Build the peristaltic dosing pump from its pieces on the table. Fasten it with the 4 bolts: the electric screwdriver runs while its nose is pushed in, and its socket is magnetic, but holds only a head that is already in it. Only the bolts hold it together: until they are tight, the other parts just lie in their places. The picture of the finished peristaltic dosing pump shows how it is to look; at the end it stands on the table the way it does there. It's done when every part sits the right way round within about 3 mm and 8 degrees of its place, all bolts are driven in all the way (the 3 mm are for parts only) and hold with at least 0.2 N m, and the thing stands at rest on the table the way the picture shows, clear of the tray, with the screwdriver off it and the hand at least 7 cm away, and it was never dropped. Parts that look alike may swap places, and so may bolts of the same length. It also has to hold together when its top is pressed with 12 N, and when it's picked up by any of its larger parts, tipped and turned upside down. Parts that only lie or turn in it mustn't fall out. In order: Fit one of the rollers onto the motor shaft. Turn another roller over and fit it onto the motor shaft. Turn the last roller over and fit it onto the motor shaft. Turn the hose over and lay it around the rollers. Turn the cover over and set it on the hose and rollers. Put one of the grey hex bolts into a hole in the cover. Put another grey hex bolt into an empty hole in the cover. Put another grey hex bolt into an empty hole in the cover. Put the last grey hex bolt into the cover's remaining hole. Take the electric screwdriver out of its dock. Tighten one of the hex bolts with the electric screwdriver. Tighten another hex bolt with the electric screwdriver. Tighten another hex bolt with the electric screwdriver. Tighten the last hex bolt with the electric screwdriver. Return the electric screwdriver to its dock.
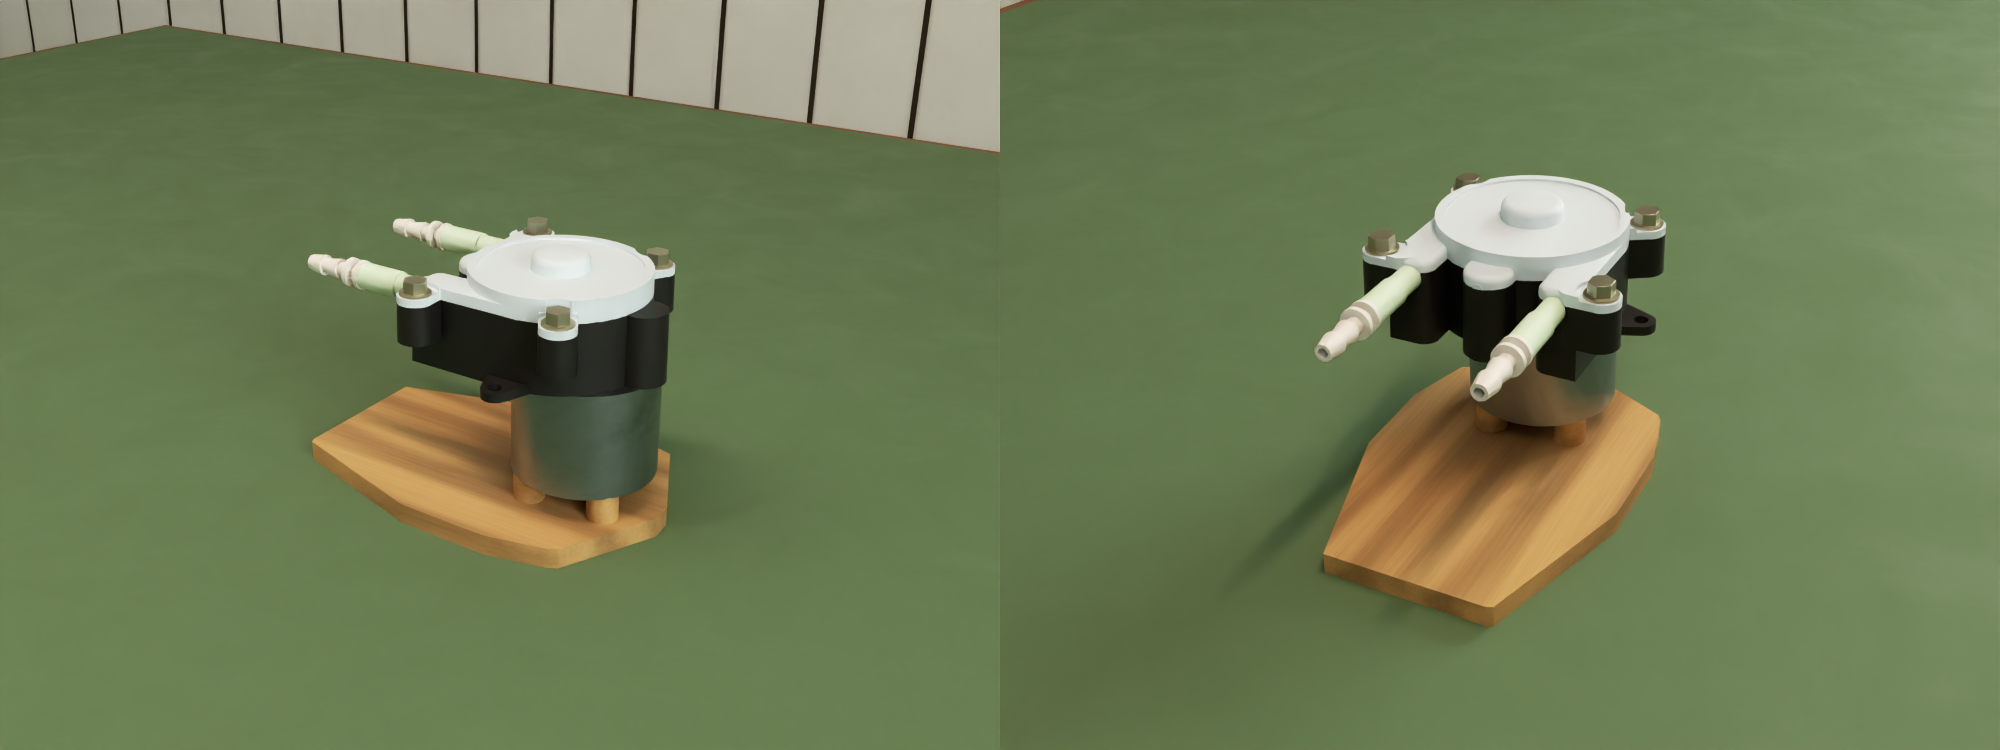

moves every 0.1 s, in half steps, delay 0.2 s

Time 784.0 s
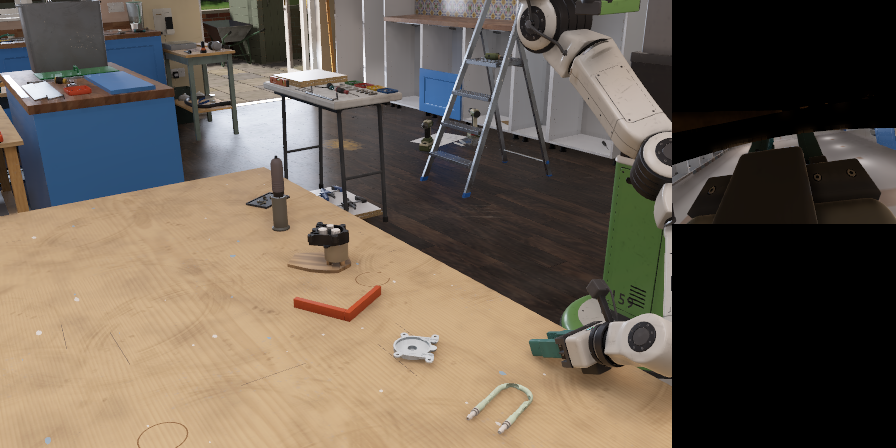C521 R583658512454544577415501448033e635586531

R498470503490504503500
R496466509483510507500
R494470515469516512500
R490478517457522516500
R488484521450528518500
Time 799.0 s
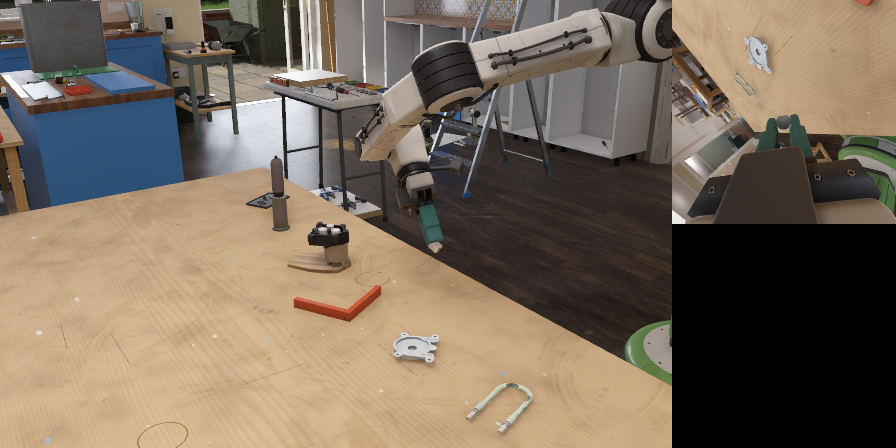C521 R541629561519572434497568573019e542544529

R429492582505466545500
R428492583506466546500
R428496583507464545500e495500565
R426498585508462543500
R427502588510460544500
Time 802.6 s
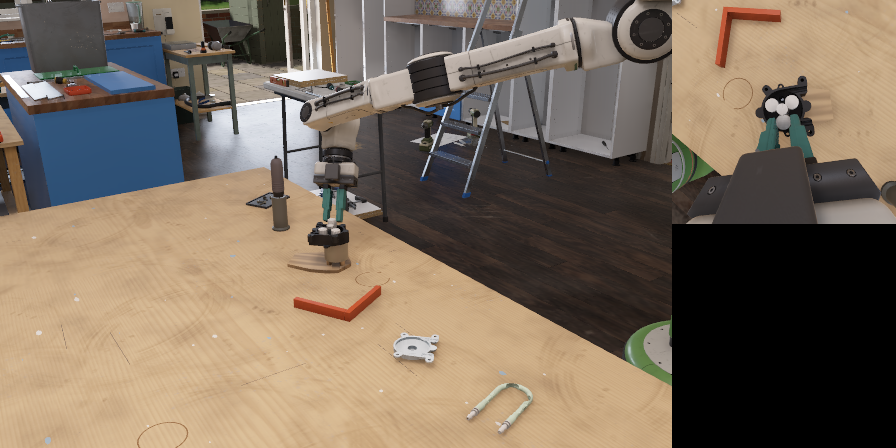C521 R492638617489588454403501524019e545554584

R502500501
R500500503
hold
R499500502
hold
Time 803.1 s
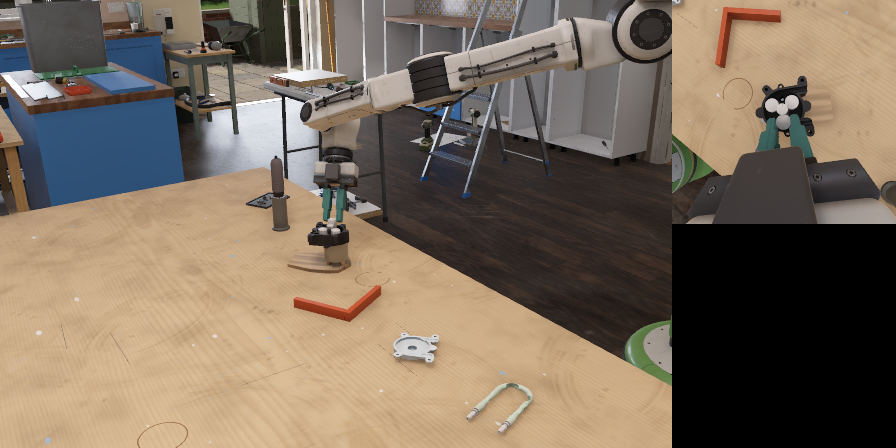C521 R492638617489588453403500524019e545554584

R500498500
R500498500
hold
R500500500
R500504500
R500506500
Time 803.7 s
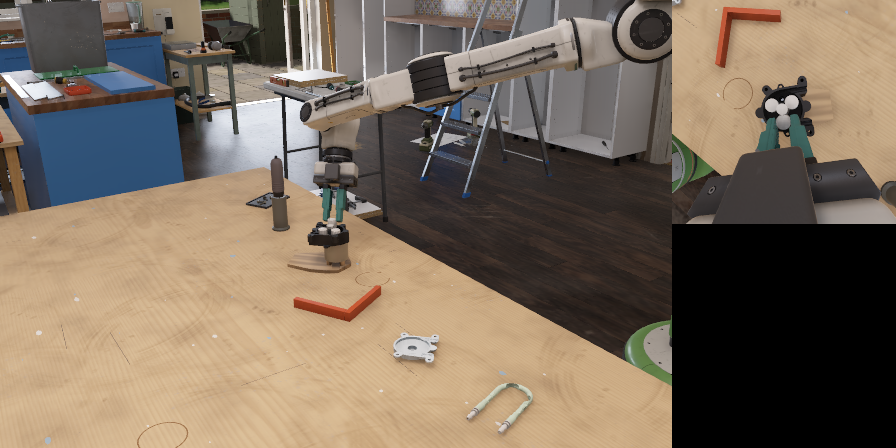C521 R492638617489588454403501524019e545554584

hold
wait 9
R500500500500500500508
R500500500507500497500
R499502502515500496500
R499502502523500495500
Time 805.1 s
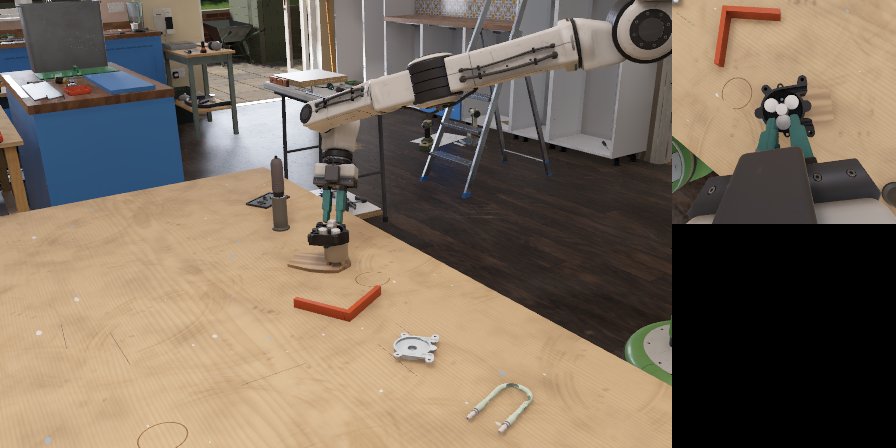C521 R492638617489588454403500524019e545554584

R500502500529500494500
R500502500533500492500
R500504500533500492508
R502504501533500492500e495510435
R502504501532500493500
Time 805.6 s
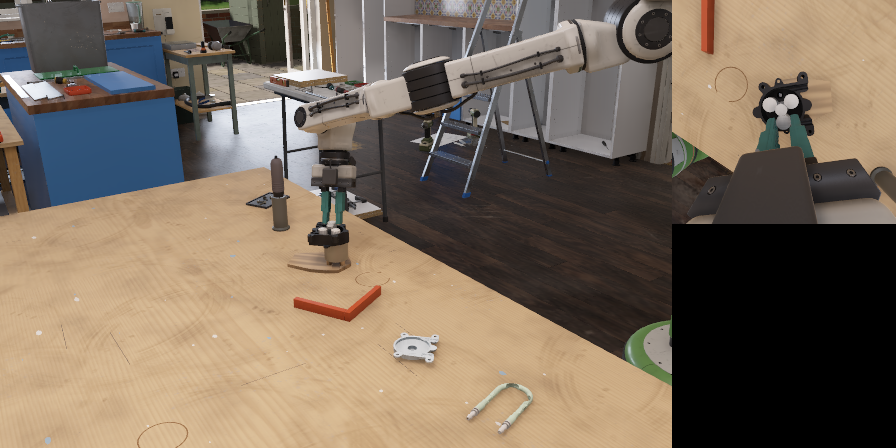C521 R492639617494596473403501524020e541555570

R502502501526500494500
R502502501521500495514
R500500500512500497507
hold
R502500501500500500497
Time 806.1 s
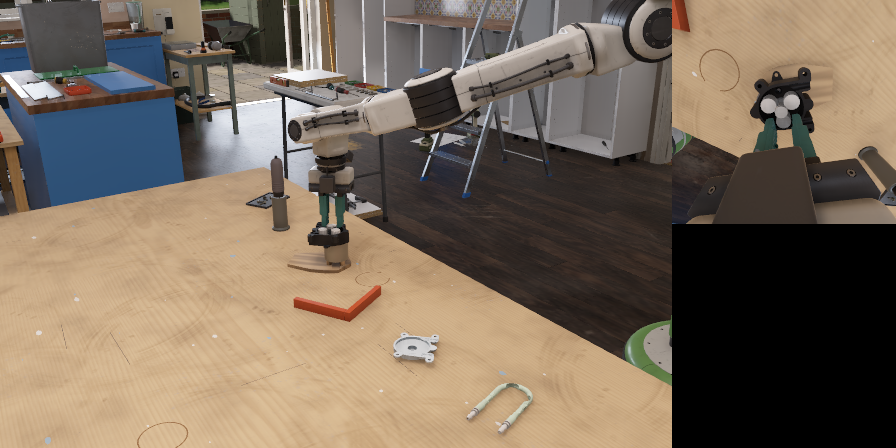C521 R492640618499600498403500524028e541558556

R502500501498500499497
hold
hold
hold
hold
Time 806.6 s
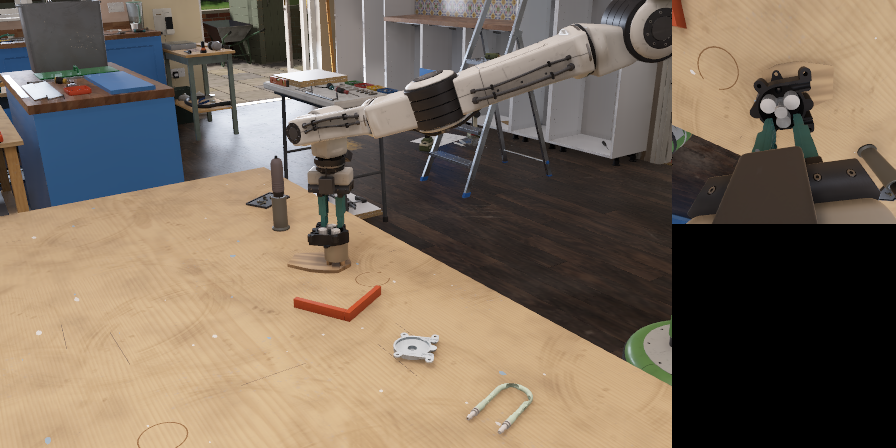C521 R492640618501600500403501524027e541559556

R501500498499500502503
hold
R500498500
R500498500500500500497
hold
R500500500
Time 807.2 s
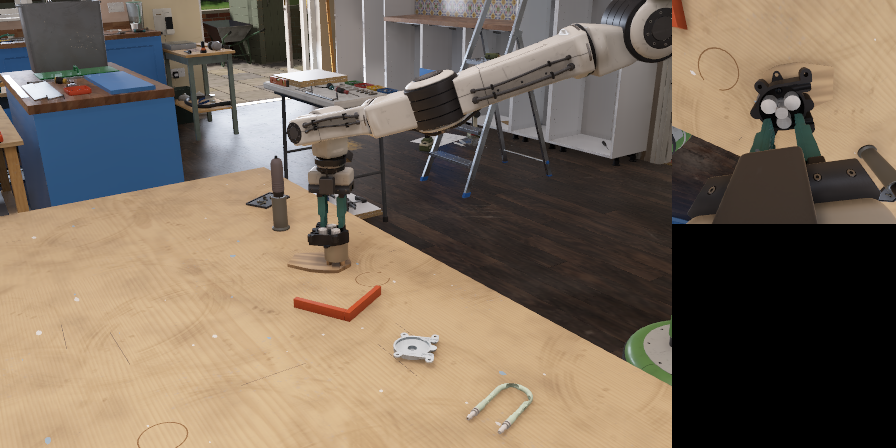C521 R492640617500600499403500524031e541559555

R500500500500500500508
R500500500500500500508
hold
hold
hold
R502498501
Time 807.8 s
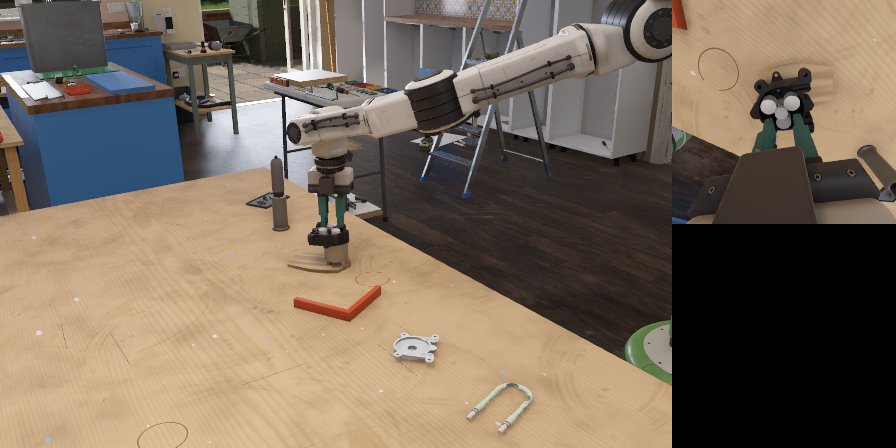C521 R492640617500600499403500524029e541559555

hold
hold
hold
hold
hold
hold
R500500500
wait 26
R500498500
R500490500
R501480498
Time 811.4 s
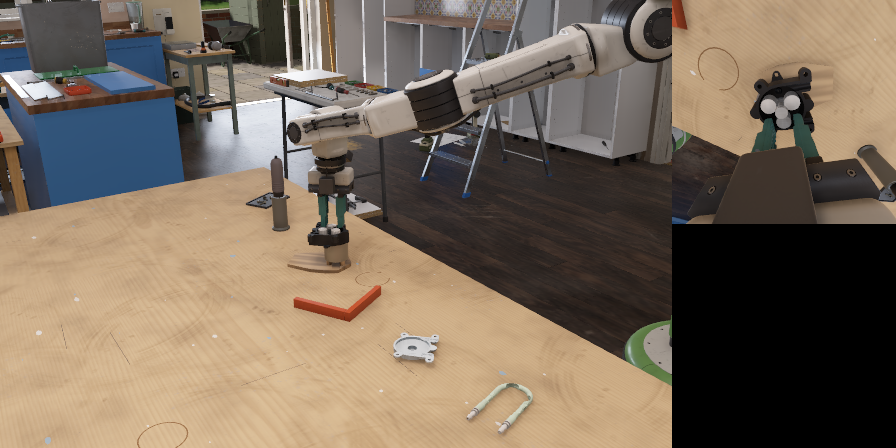C521 R492640617500600499403500524028e541559555

R510470483502498501500
R520466462500494500540e496480440
R530470435501492498540
R538478419501490498540
R541484406500488500540e520490394
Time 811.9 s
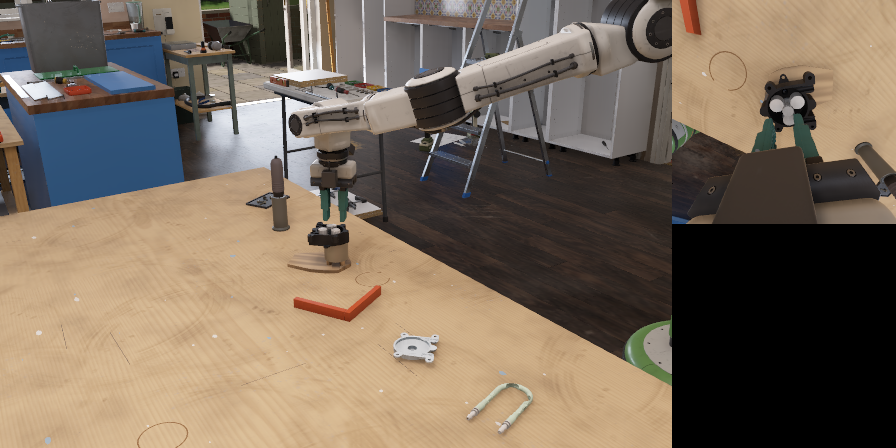C521 R494635614499600500403499522028e541556548

R542486404498488499540
R540488403500488497540
R538492402500488497533e537496404
R540496400500488500500
R540498400500488500500e551492409
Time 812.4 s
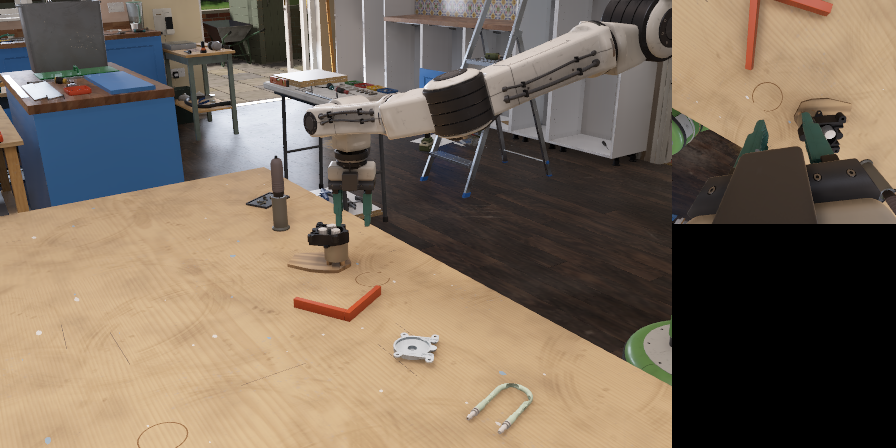C521 R505630590500600500401500513054e547554521

R541496402498488499500
R542496404498488499500
R543500406501488498500e563494422
R542498404501488498500
R544498404498488499500
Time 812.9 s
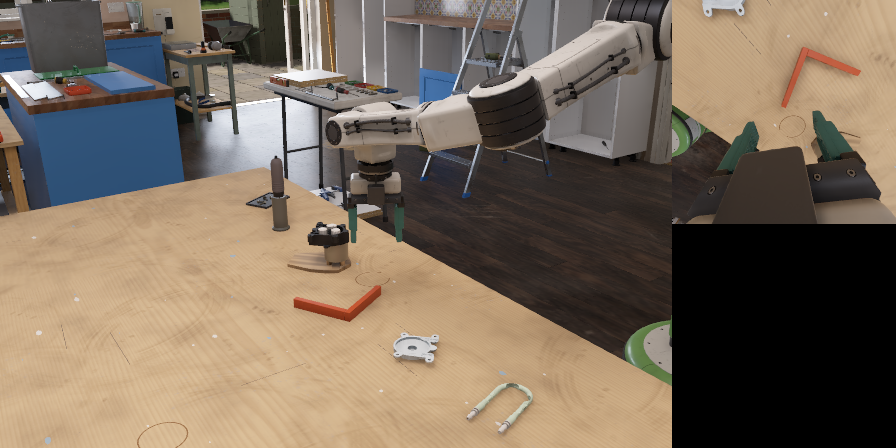C521 R514629567499600500400499503078e561553497

R544500404498488499500e575490433
R544500404500488500500
R544502404500488500500e582486444
R543502403500488500500
R544502401500488497500
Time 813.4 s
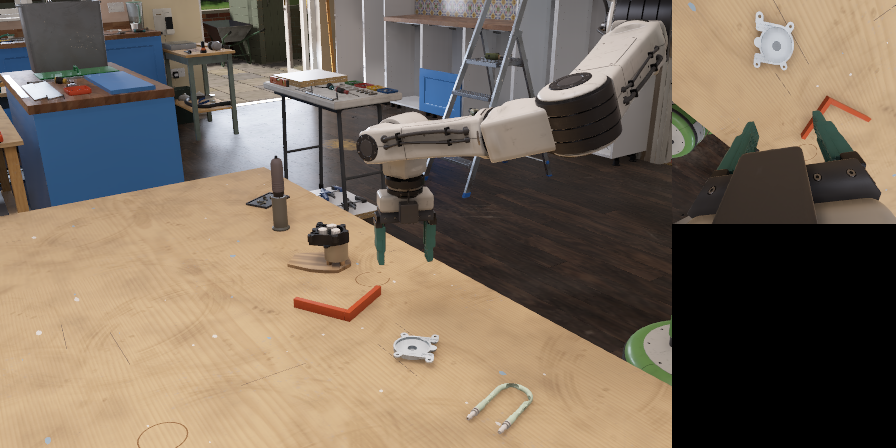C521 R527629538500600500400500490078e581550479

R546502402500488497500e584486462
R543504406500488500500
R543506406500488500500
R542508404500488500500e580490478
R540510400500488500500
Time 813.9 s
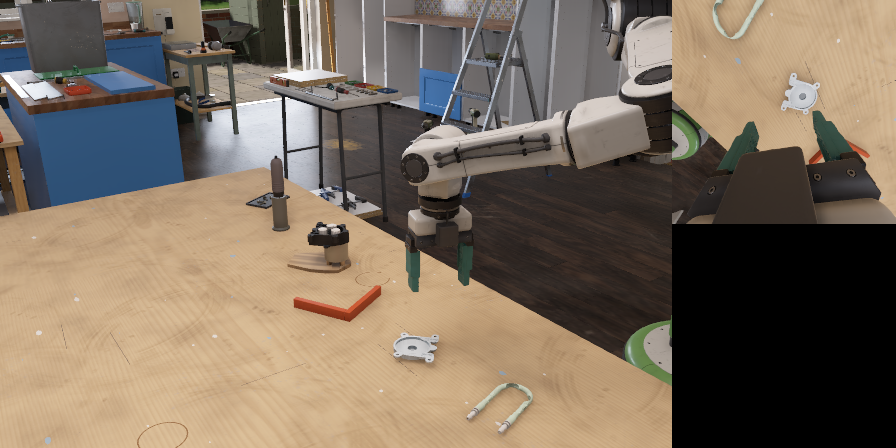C521 R539630512500600500402500479078e604547467

R541512399500488500500
R540516403500488500500e565496492
R537518414498488499500
R527516435498490499500
R516510460
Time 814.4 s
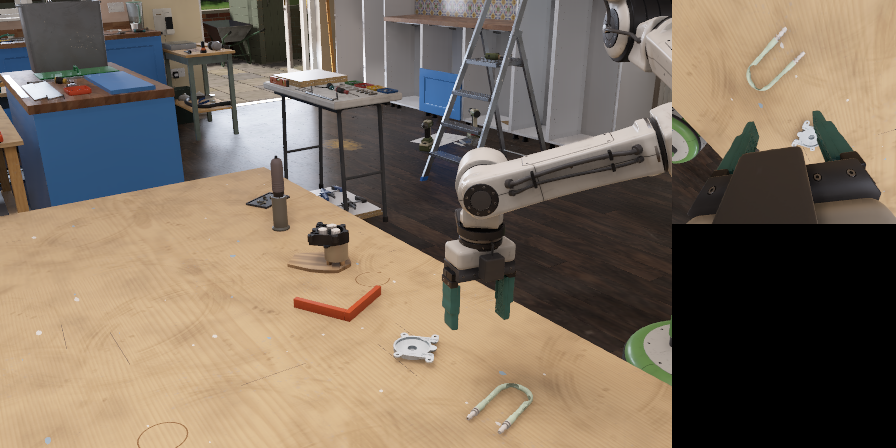C521 R550633486500600501405500469078e624546464

R508504481
hold
hold
hold
R500500500
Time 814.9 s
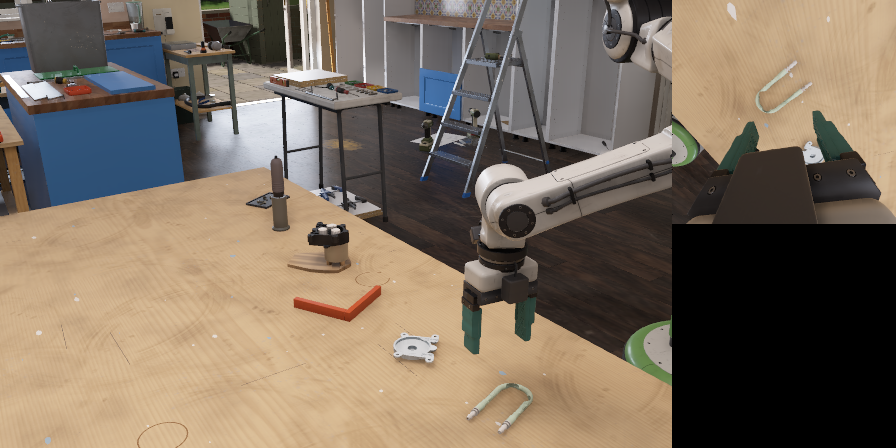C521 R554636477500600500406500465078e630547463

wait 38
R500500500500508500500
R500502497503518500500
R499504494504536498500
R500506493505552496500e490494500
R499506494507560497500
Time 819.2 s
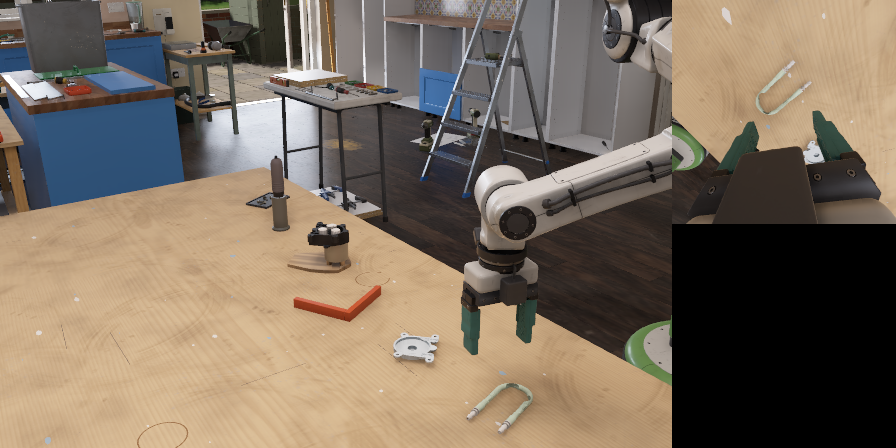C521 R554636476501600501404501473078e630547463

R499506492508564499500
R497508493508564499500
R496508492508564499500e486500499
R497508493510566500500
R499508492509566501500
